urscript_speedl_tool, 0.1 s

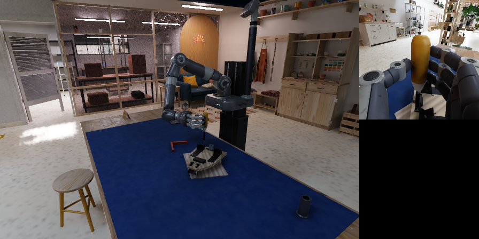R 149 431 1203, 87 1 -49, -49 0 -87, 28, tips 0 -25 175, 30 26 178, 0 26 178, -30 26 177. Base. Camera 690, -1 33 94, 100 2 0

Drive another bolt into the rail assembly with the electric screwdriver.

speedl(in_tool([-0.084, 0.015, 0.051, -0.04, 0.05, -0.03]), a=5)
rq_move(233)
set_thumb([0.000, 0.000, 0.000])
set_index([0.000, 0.000, 0.000])
set_middle([0.000, 0.000, 0.000])
set_ring([0.000, 0.000, 0.000])
set_base([0.000, 0.000, 0.00])
